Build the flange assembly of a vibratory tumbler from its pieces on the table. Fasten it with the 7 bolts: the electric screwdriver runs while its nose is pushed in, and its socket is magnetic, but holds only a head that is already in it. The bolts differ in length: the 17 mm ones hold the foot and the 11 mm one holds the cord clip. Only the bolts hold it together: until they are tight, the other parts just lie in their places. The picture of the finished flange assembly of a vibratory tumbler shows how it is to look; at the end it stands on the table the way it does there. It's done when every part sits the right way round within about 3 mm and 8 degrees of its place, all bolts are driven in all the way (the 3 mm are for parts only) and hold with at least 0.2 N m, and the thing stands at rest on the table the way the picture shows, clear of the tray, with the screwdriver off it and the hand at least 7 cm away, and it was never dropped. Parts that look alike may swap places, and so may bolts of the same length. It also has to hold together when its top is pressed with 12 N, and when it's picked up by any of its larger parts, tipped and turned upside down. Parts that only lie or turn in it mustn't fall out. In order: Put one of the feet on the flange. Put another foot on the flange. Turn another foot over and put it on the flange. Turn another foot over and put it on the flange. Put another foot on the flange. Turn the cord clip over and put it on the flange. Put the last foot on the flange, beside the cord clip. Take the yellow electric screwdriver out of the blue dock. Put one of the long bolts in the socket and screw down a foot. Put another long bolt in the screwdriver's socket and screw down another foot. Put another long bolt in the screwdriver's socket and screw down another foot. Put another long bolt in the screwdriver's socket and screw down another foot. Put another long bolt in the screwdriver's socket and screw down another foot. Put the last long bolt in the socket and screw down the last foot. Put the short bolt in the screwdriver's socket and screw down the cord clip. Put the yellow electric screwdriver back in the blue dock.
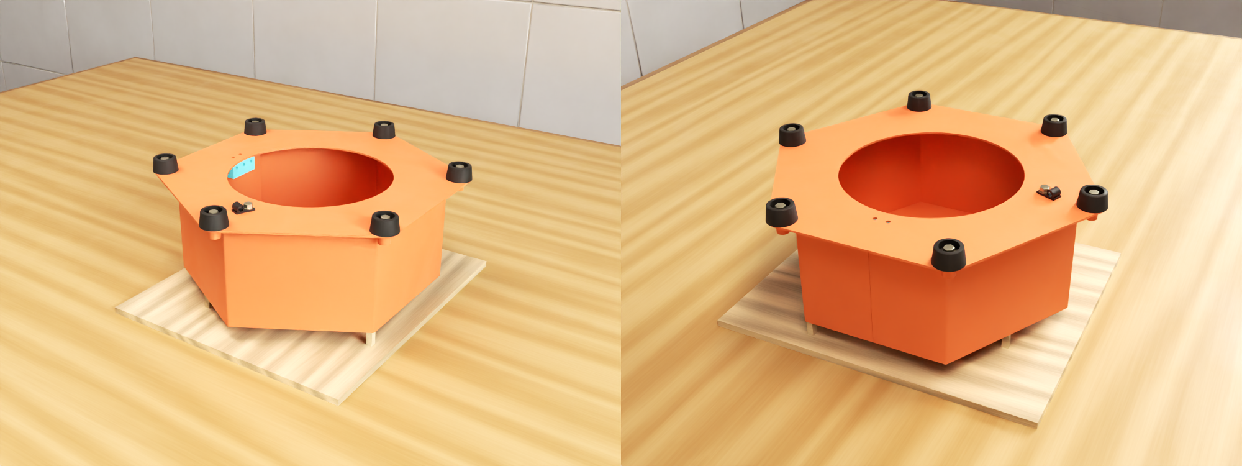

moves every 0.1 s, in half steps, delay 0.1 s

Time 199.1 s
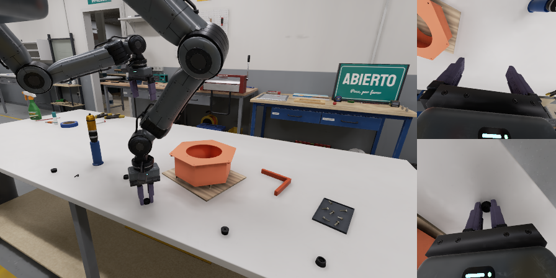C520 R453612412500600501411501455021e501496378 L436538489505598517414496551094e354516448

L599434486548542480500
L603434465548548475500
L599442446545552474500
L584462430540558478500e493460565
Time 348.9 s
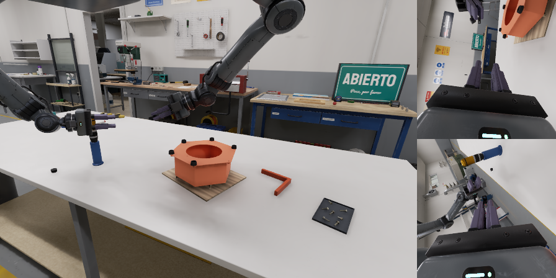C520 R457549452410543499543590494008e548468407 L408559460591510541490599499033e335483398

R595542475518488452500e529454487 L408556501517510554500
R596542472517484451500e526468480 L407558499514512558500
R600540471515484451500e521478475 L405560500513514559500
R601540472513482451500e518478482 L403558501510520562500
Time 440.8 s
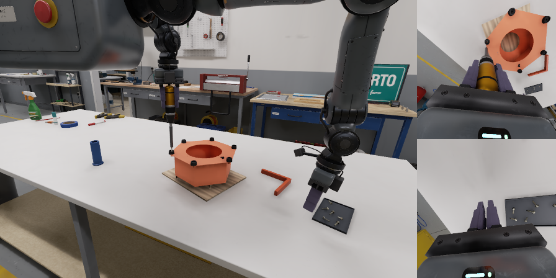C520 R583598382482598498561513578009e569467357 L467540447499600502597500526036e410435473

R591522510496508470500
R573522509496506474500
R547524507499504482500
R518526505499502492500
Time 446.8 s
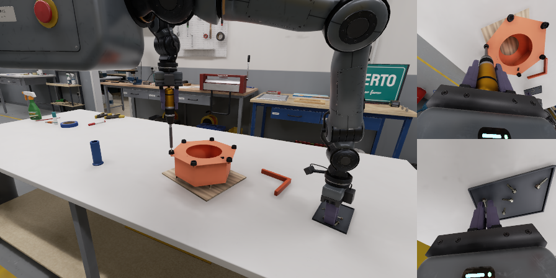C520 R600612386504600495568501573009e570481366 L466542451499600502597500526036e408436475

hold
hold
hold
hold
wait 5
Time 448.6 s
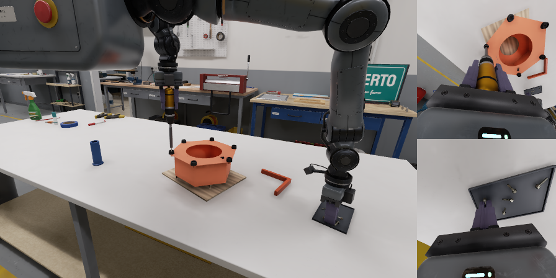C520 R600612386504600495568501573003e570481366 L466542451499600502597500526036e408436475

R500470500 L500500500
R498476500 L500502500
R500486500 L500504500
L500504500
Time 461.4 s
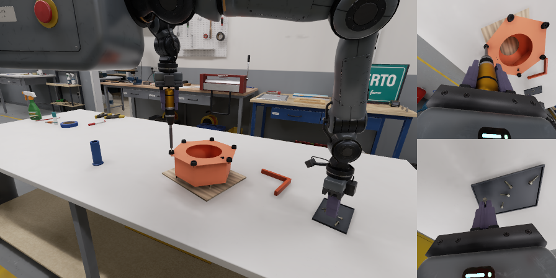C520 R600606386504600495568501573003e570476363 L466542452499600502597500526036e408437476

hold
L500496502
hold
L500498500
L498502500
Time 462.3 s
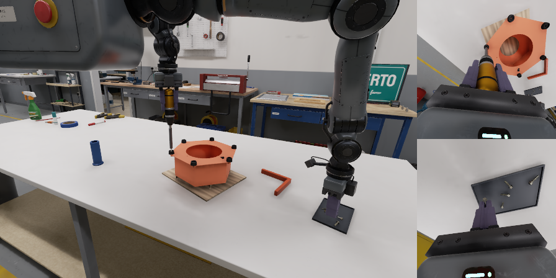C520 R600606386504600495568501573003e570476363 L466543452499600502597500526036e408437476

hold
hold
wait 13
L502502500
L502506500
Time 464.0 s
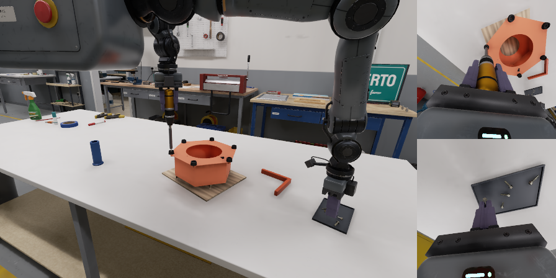C520 R600606386504600495568501573003e570476363 L466543452499600502597500526036e408437476

L502506500
L502504498
L500502498
L500502500
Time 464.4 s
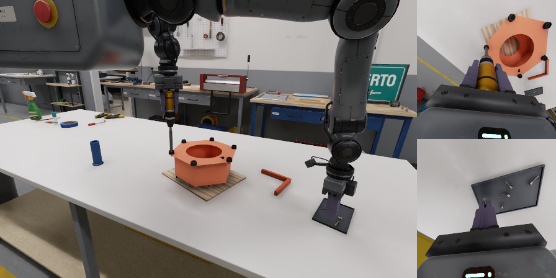C520 R600606386504600495568501573003e570476363 L466545451499600502597500526036e409438476

hold
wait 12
L502502498
hold
L504500498
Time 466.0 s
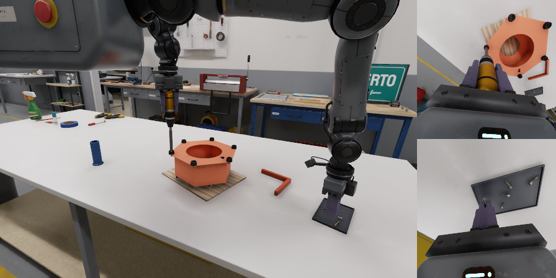C520 R600606386504600495568501573003e570476363 L466545451499600502597500526036e409438476

L504500496e504496496
hold
hold
hold
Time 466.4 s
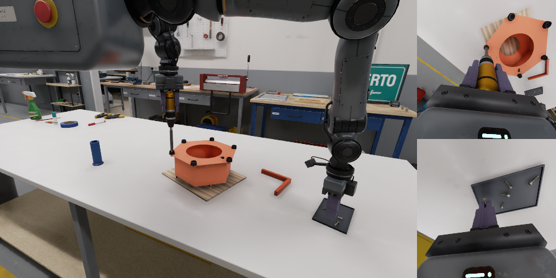C520 R600606386504600495568501573003e570476363 L467545451499600502597500526036e410438475

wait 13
L500502498
L498502498
hold
L496502500
hold
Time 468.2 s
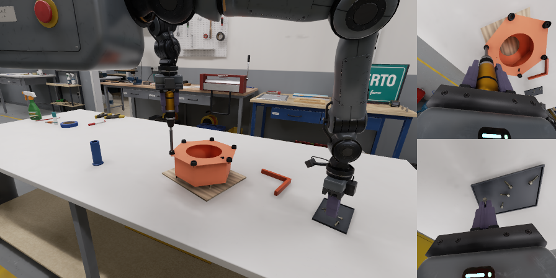C520 R600606386504600495568501573003e570476363 L466545451500600502597500526036e410438475

L496500502
L496500502
hold
L498500502
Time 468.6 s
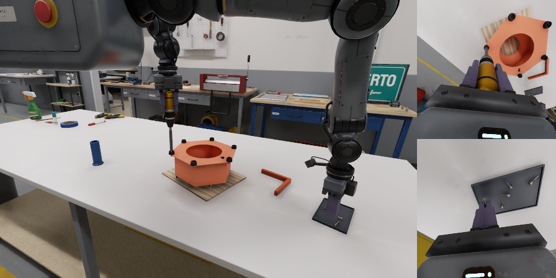C520 R600606386504600495568501573003e570476363 L466545451500600502597500526036e409438476

hold
hold
hold
hold
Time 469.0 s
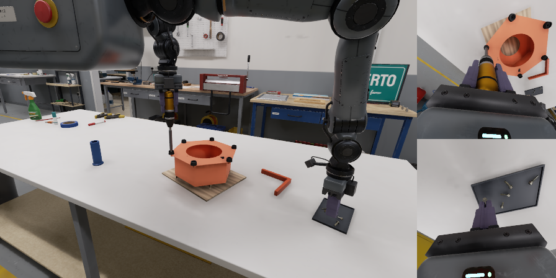C520 R600606386504600495568501573003e570476363 L466545451500600502597500526036e409438476

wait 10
L502500498
L506500498
L506500498
L506500498
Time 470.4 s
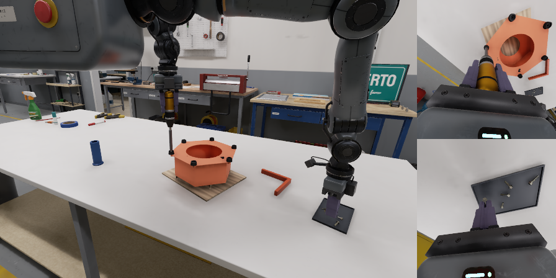C520 R600606386504600495568501573003e570476363 L466545451499600502597500526036e410438475

hold
L504500498
L502500498
hold
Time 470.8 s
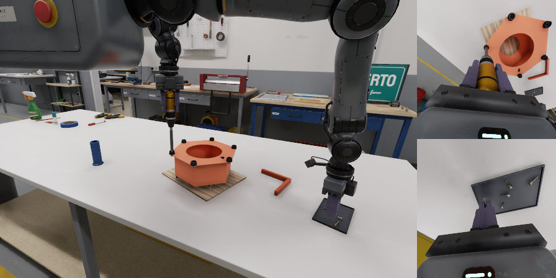C520 R600606386504600495568501573003e570476363 L467545451499600502597500526036e410438475

hold
hold
hold
hold
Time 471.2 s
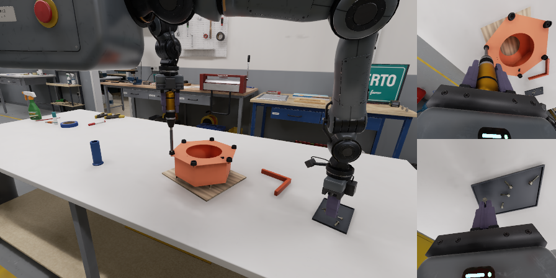C520 R600606386504600495568501573003e570476363 L467545451499600502597501526036e410438475

hold
hold
hold
hold
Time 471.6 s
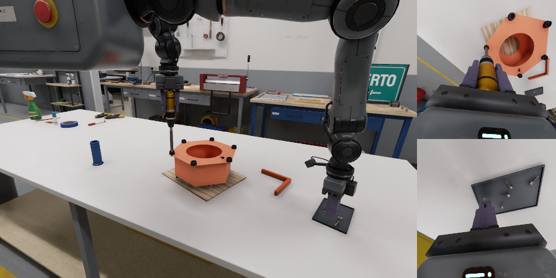C520 R600606386504600495568501573003e570476363 L467545451499600502597501526036e410438475

hold
hold
hold
hold
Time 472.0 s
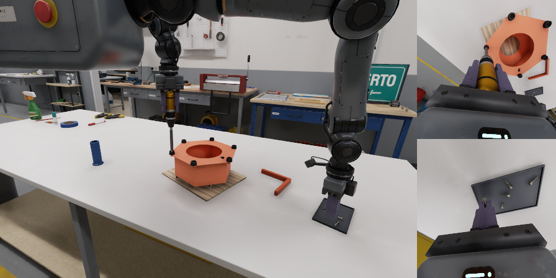C520 R600606386504600495568501573003e570476363 L467545451499600502597501526036e410438475

L502500502
L500500504
L498500506
hold
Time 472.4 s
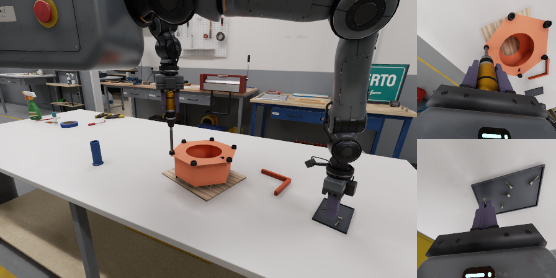C520 R600606386504600495568501573003e570476363 L467545451499600502597501526036e410438475

L496500504
hold
L496500504
hold
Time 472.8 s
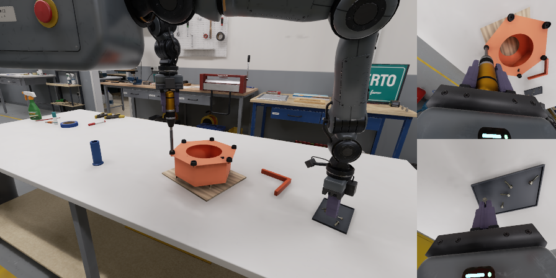C520 R600606386504600495568501573003e570476363 L466545452500600502597500526036e409438476

hold
hold
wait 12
L500498500
L498494500
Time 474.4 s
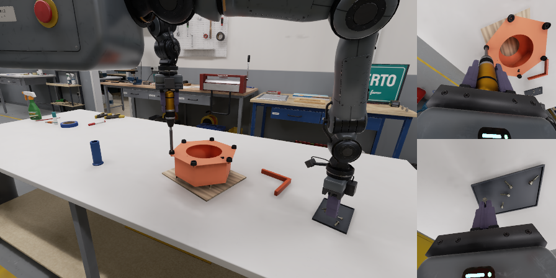C520 R600606386504600495568501573003e570476363 L466545452500600502597500526036e409438476

L500492498
L502494496
hold
hold
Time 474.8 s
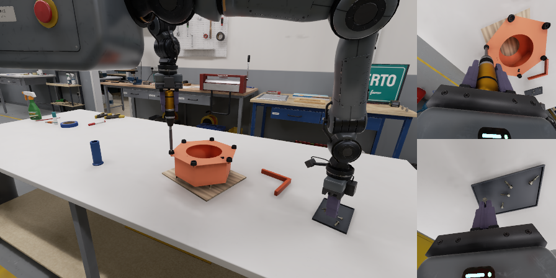C520 R600606386504600495568501573003e570476363 L466544452499600502597500526036e409437476

L502500500
L502502500
L500504500
L500504500
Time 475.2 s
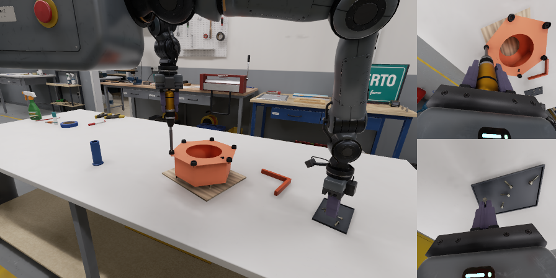C520 R600606386504600495568501573003e570476363 L466545451499600502597500526036e409438476

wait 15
L500502498
hold
hold
L502500498
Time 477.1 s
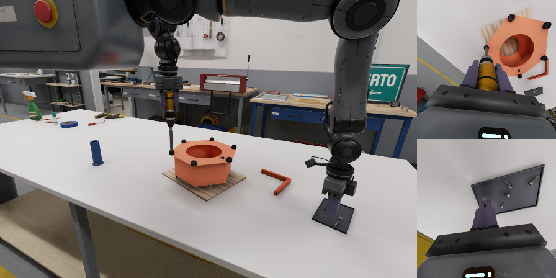C520 R600606386504600495568501573003e570476363 L466545451499600502597500526036e409438476

L504500496
L504502496
hold
hold
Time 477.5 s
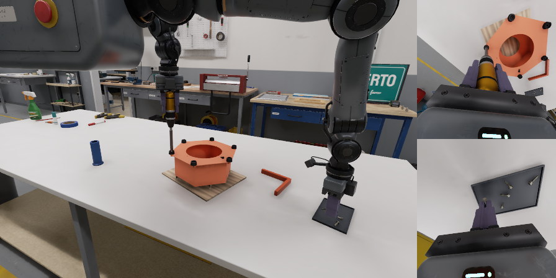C520 R600606386504600495568501573003e570476363 L466545451498600503597501526036e410438475

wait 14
L500500498
L496500500
L496502502
L496502502
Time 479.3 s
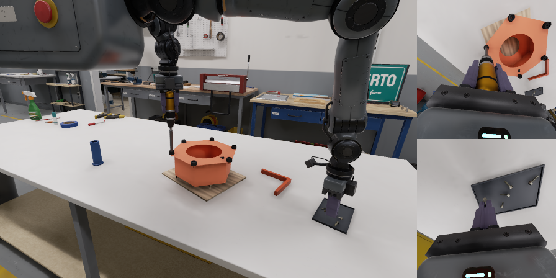C520 R600606386504600495568501573003e570476363 L466545451499600503597500526036e410438475

hold
hold
L498502500
hold
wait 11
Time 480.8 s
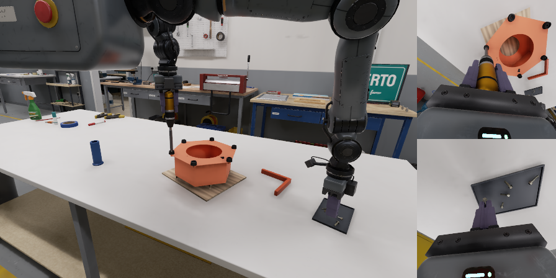C520 R600606386504600495568501573003e570476363 L466545451500600502597499526036e409438476

hold
L500502500
L504502498
hold
L502504498
hold
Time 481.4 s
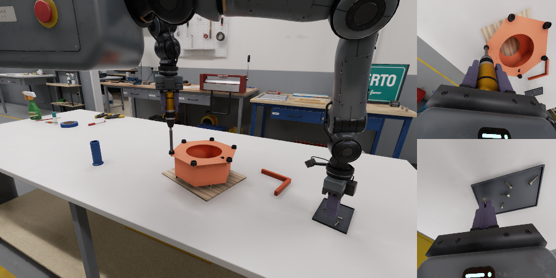C520 R600606386504600495568501573003e570476363 L466545451499600502597500526036e410438475

L500506498
hold
L500506500
L500506500
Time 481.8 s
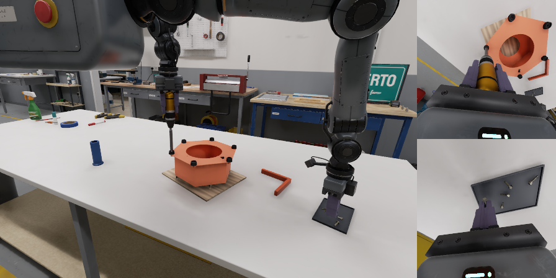C520 R600606386504600495568501573003e570476363 L466546451499600502597500526036e410438476

L500506500
L502506498
L502508498
hold
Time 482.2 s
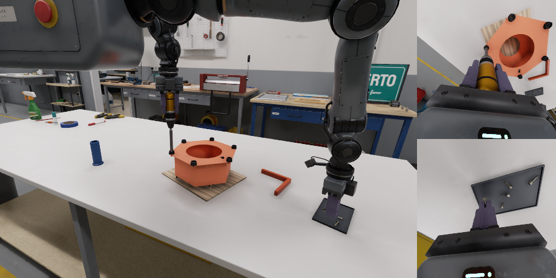C520 R600606386504600495568501573003e570476363 L466546451499600502597501526036e410439476

hold
L500506498
hold
hold
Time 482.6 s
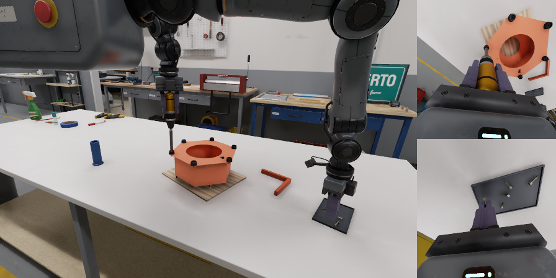C520 R600606386504600495568501573003e570476363 L466546451499600502597500526036e410439475

L500506500
L500508500
hold
hold
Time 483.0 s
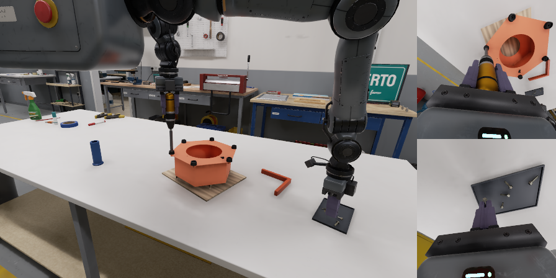C520 R600606386504600495568501573003e570476363 L466547451499600502597500526036e410439476

L500508498
hold
hold
hold
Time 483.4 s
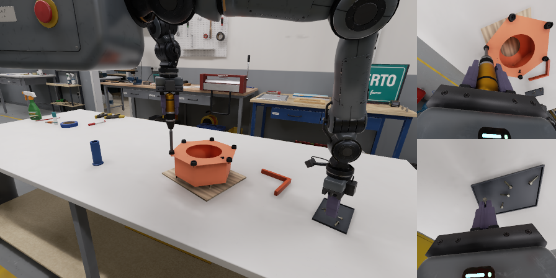C520 R600606386504600495568501573003e570476363 L466547451499600502597500526036e410439476

L502508498
hold
L500508498
L500508500
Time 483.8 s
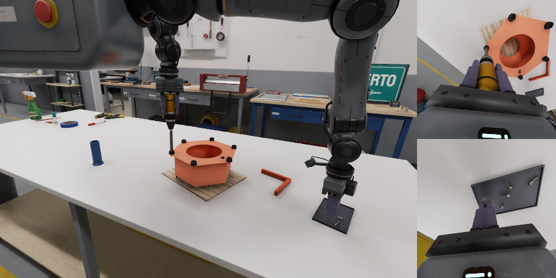C520 R600606386504600495568501573003e570476363 L466547451499600502597501526036e411439475

L500508500
hold
L500508498
hold
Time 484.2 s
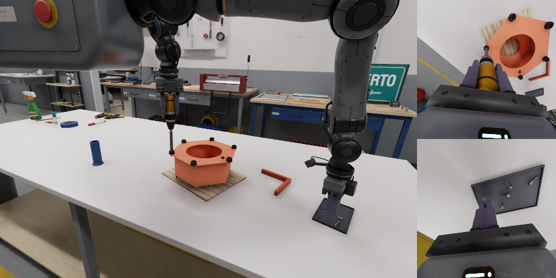C520 R600606386504600495568501573003e570476363 L466547451499600502597501526036e410440476

L500508498
hold
hold
hold
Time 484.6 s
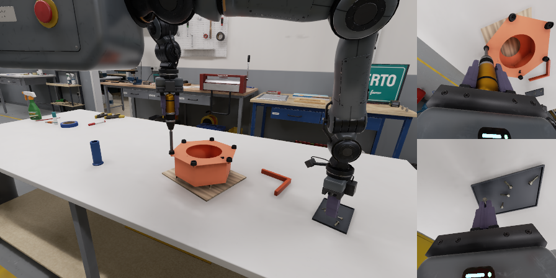C520 R600606386504600495568501573003e570476363 L466547451499600502597500526036e410440476

hold
hold
hold
hold
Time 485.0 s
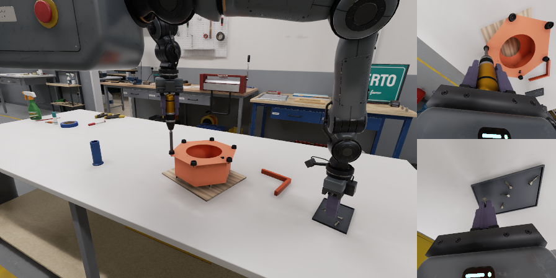C520 R600606386504600495568501573003e570476363 L466547451499600502597500526036e410440476

hold
hold
hold
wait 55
R498500498500500502500
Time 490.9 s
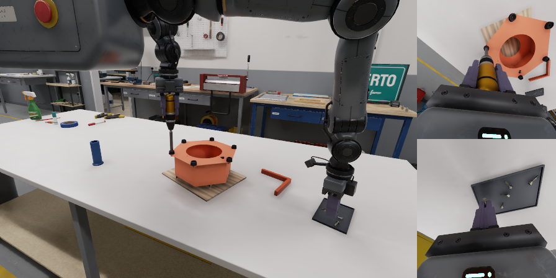C520 R600606386504600495568501573003e570476363 L466548451499600502597500526036e410440476

R482496499503498512500 L500494500
R460490499506498524500 L498476500
R432484496508496536500 L494452500500494500500e482468497
R407480494509492546500 L490426501500484500500
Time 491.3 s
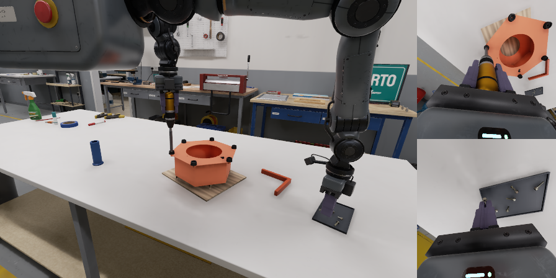C520 R594604385492600498567507574003e570475363 L466544451499600502596500526036e409439476

R393478495509492544500 L478418503500466500500
R389474495511492539500 L464418504500448500500e446460508
R387472495510490535500 L454420503500438500500
R392468499510490529500 L452422503500434500500
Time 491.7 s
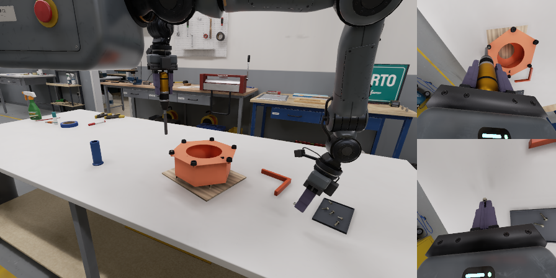C520 R572599384462592503557521579003e570471360 L459526451499600502584500554036e400429476

R392468501510492527500 L454426503498438500500
R394470501512492527500 L458432503498442500500e443460492
R396472505512492525500 L468458502500454502500e459456483
R400470511512492523500 L478486501500470502500
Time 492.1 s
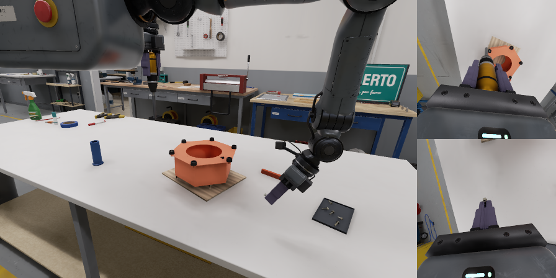C520 R549593384443582507547525585003e569467358 L450511450499600501552500586036e386422477

R401468516512492523500 L488508501500484500500
R399466523512492523500 L496516502
R400466531511492521500
R404466534513492519500 L502502500
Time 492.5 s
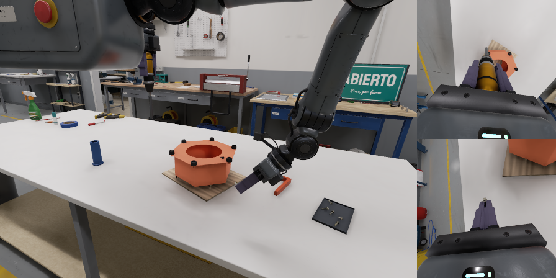C520 R528587388430571510537524590003e569466357 L447513450498600501542500591036e383421477

R406466540513492519500
R407466544513494519500
R409466550513494519500
R413466556513494519500
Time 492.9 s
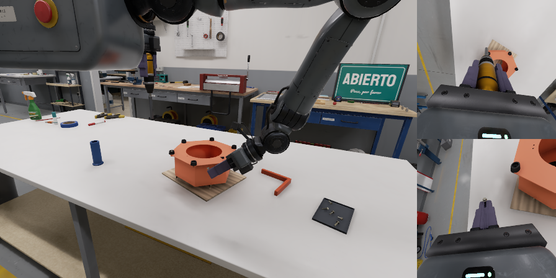C520 R507580397420559512529520594003e569469359 L448513450498600501543500590036e384421477

R420468561513494517500
R424468563513494515500
R428468567515496515500
R432468569513496515500
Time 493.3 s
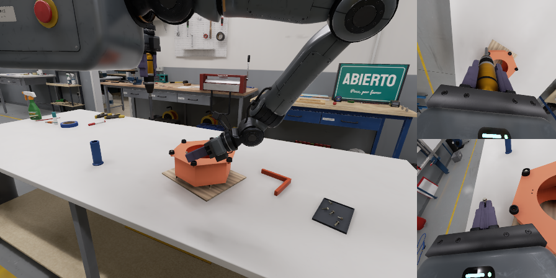C520 R490573411413546514522514597003e570477364 L448513450498600501543500590036e384421477

R433468573513496515500e499544544
R433468577513498515500
R435470578513498513500
R439472576513498513500
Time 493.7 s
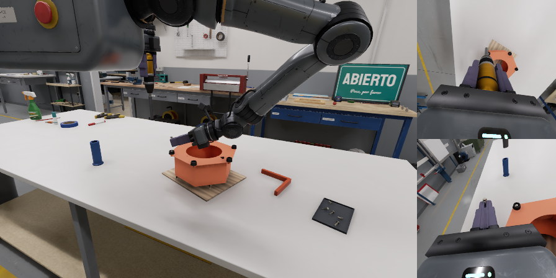C520 R477568425408536515519507598003e569487373 L448513450498600501543500590036e384421477

R443474576513498511500
R445476574513498511500
R450480561511498509500
R459484549506500506500
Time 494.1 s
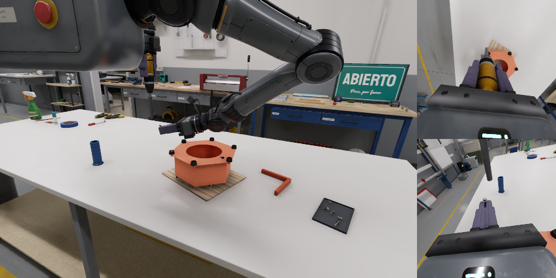C520 R463563442405526516516499599003e566498385 L448513450498600501543500590036e384421477

R470492528
R477500512502500502500
R486504503
hold
